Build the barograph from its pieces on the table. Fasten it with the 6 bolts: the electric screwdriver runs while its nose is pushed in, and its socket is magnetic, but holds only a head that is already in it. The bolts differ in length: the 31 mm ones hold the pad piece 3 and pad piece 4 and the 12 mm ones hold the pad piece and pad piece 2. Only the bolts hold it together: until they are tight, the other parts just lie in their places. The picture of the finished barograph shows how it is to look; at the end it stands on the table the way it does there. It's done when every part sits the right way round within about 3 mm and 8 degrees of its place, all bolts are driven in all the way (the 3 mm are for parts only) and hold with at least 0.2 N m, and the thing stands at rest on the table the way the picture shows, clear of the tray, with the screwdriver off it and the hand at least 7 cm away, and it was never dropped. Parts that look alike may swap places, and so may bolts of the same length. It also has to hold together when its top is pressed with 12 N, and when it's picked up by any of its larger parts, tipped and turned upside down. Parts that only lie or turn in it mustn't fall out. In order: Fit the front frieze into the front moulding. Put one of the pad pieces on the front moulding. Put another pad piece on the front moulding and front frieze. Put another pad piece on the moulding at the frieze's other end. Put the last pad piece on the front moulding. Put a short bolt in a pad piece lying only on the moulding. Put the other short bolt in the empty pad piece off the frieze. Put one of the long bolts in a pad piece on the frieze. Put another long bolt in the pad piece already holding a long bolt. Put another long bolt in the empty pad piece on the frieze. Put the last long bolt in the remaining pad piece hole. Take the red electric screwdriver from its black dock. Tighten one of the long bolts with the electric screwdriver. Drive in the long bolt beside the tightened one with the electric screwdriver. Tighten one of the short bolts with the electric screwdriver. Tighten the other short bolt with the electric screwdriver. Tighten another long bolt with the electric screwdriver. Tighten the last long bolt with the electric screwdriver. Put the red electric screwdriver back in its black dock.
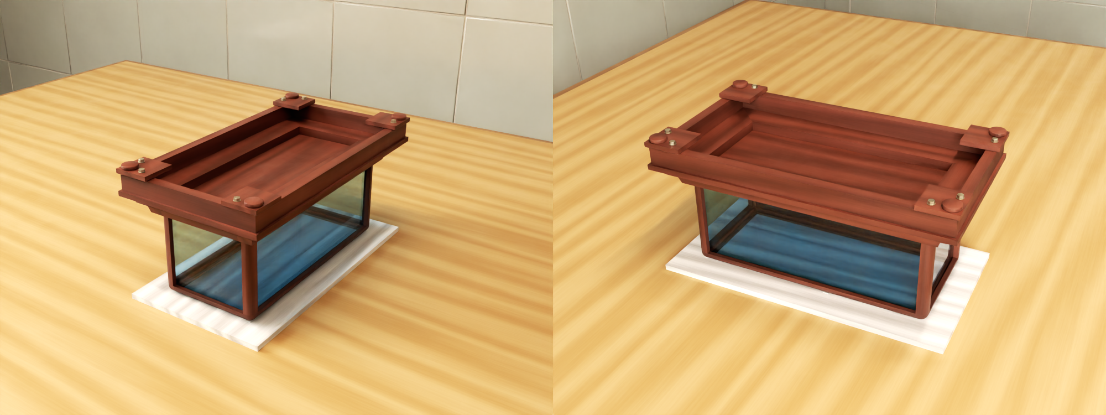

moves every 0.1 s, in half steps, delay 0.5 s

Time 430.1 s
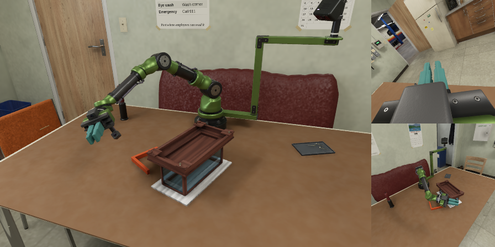C525 R427593417513507401408537490010e470561526

R634534404518510462500e543514446
R646538414522512462500e550514447
R655542425524512463500
R660542438524512465500e559516451
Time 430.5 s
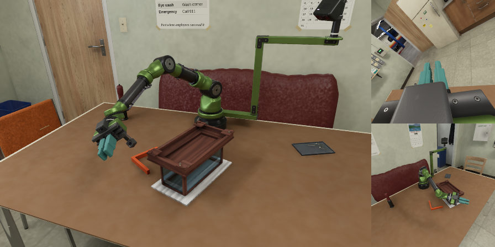C525 R447598395511513401419559499010e476563516

R665544455524514465500
R660546473525514467500e560514461
R656542485525514471500e557516466
R644540498526514475500
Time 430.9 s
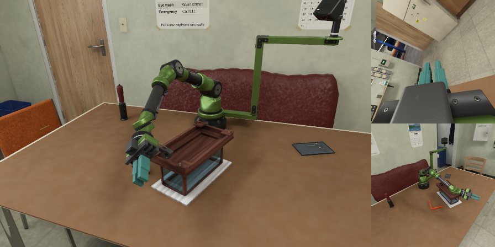C525 R474606378509525404437576514010e487566504

R634536510523512480500e557512476
R616534517521512482500
R599528520518510485500e542510487
R578522519514508489500
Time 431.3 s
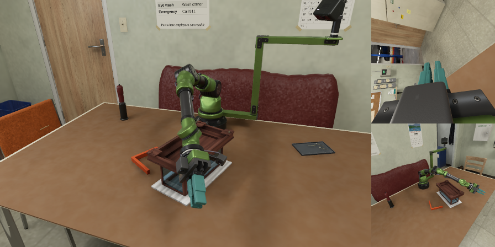C525 R510616370508541409460585535010e500570495

R558516516511506492500
R536510510507504495500e513506496
R515504506
hold
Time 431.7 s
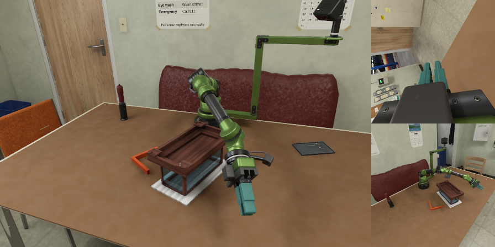C525 R538623372506555417477582553010e512572491

hold
hold
hold
hold
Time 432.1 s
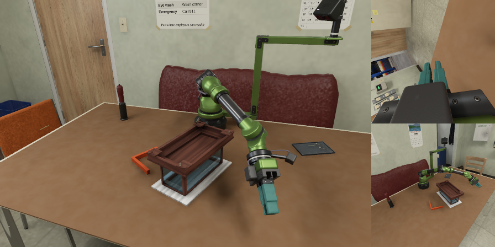C525 R550626376506561421483579559010e516573490

R506502501502500500500
R521506506506502497500
R543512515509506494500
R561518526513508492500e528508495
R581522537516510489500
R598526548520512488500e546512494
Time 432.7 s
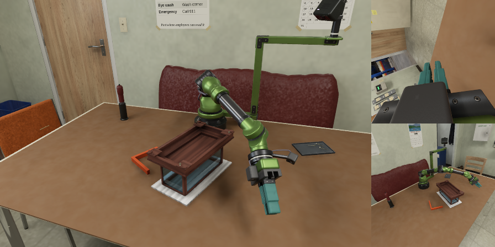C525 R550627376506561421483578560010e516573490

R610528564524516488500e554514495
R619532581529518489500e560514498
R626532598531520491500e569514500
R629534616535522492500e574516506
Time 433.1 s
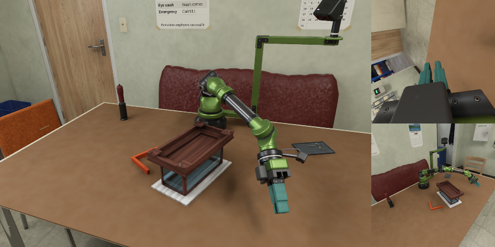C525 R563630381506568427491573568010e522574489

R626532633537524494500e577516509
R621526648538524496500e578516515
R613522659538526499500e576516519
R600516668537526504500e575518524
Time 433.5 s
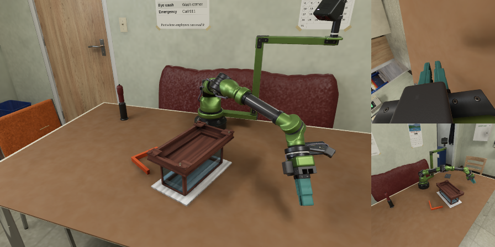C525 R589637399503582442507557582010e535577489

R586512672536524508500e572516528
R574504670534522510500e568516531
R560498662533522513500
R548494652531520513500e556514533
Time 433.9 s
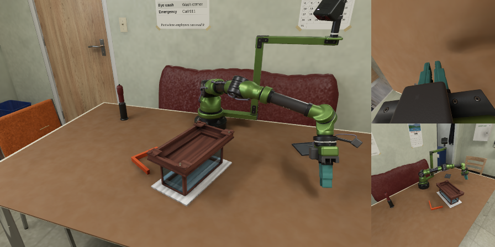C525 R612642427498593464522535591010e552580492

R538490636525518514500
R526490615521514515500e539512526
R518490594516512511500
R512492571514510510500
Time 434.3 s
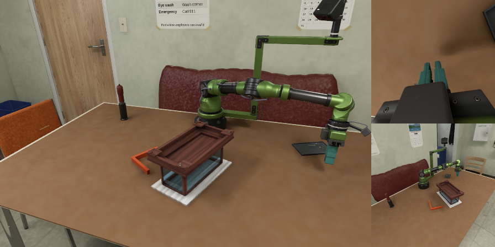C525 R630644465487599491537513592010e567583499

R506494546509506507500e514506510
R501496520
hold
hold
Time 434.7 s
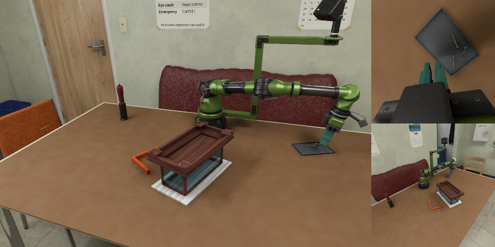C525 R638641495476596512549502587010e576585505

hold
hold
R500502500
R502514500
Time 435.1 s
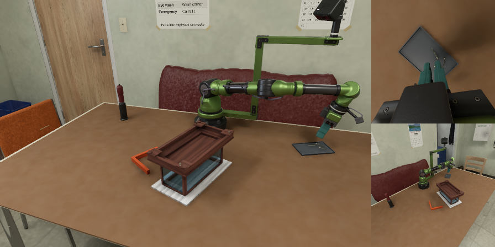C525 R638640502473595516551500586010e577586507

R502528500
R500534502
R500532502
R500520502
R500506500
hold
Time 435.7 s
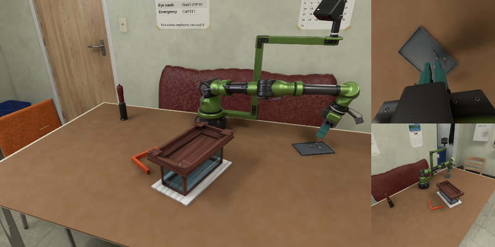C525 R639644502473595516551500586010e577587506

hold
hold
hold
hold
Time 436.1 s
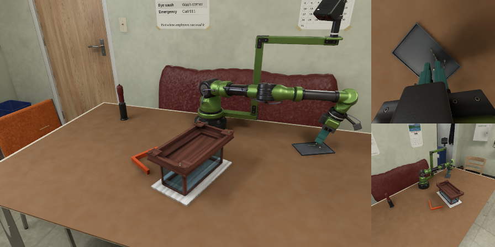C525 R639648502473595516551500586010e577590506

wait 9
R500506500
R500520498500498500500
R501526496500496498500
R501516496
hold
R500500500
hold
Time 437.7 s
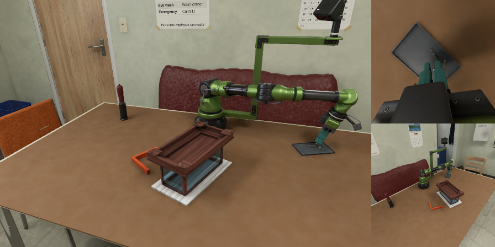C525 R639649502473595516551500586010e577591506

hold
R500504500
R500512500
R502518498e505502503
R502514498
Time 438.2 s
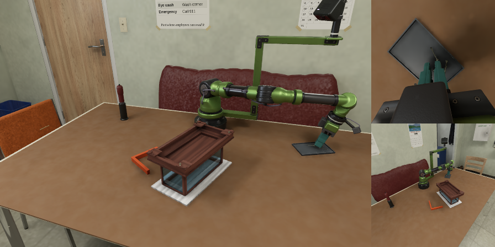C525 R639652501474595516550499587010e577592505

hold
hold
hold
hold
R500504500500500500490
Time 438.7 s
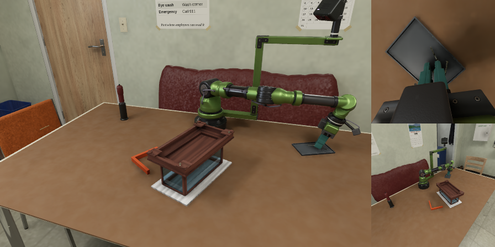C525 R639654501474595516550499587010e578592506

hold
hold
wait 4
R498498502
R498488502
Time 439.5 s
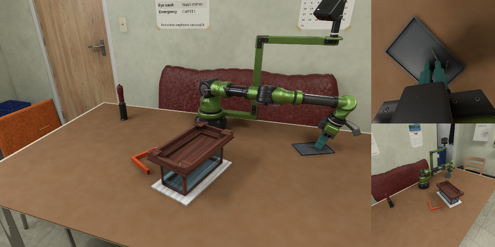C525 R639654501474595516550500587007e578592506

R500476500
R500470500
R500480500
R500492500
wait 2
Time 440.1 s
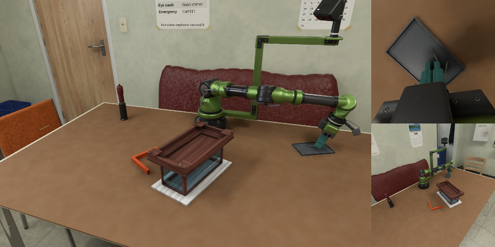C525 R639652501474595516550499587006e577590506

hold
hold
hold
hold
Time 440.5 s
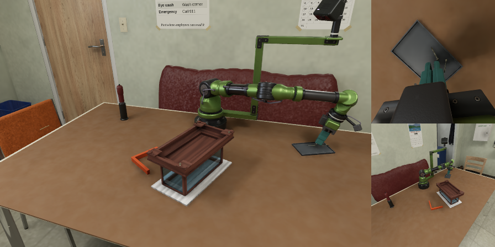C525 R639649501474595516550499587006e577589506

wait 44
R499498496498498500500
R499488480494496501500
R493478459490494502500
R479466437485490505500
R462456423481488507500
R446454420477486510500
R434456424478486512500
R427458427480486516500e456460481
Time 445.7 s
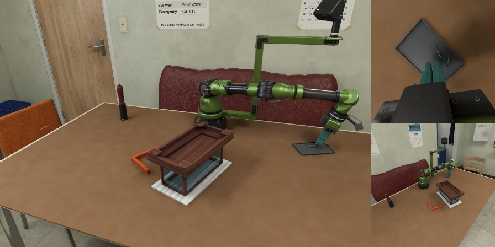C525 R637646495472596509547505588006e578587507

R421460430481486519500
R416462437481486521500
R411464442484488523500
R408466451484488525500
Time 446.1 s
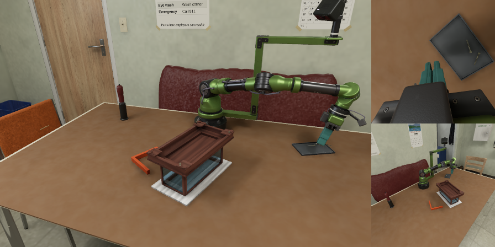C525 R625636477466593490536523591006e572577505

R405466457486488527500
R400466460489490530500e454462502
R395464465489492532500
R396462475491492532500
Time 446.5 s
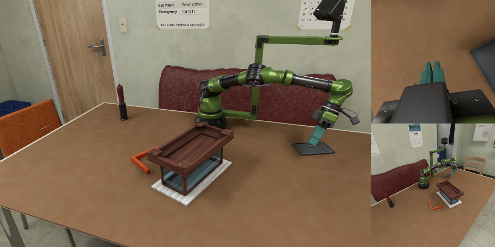C525 R606628463453584474522539589006e562568502

R398460485494494534500
R400466497496496535500
R402470509498496537500e471466521
R405472516500498536500
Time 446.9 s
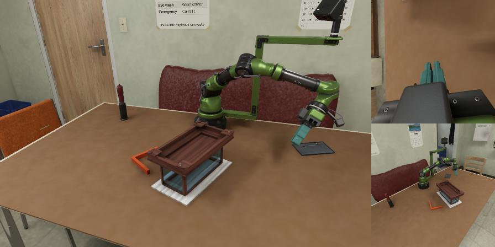C525 R587621456440571464506550587006e551559503

R408474522502500536500
R412478529504500536500
R415480537504502536500
R422480542506504535500
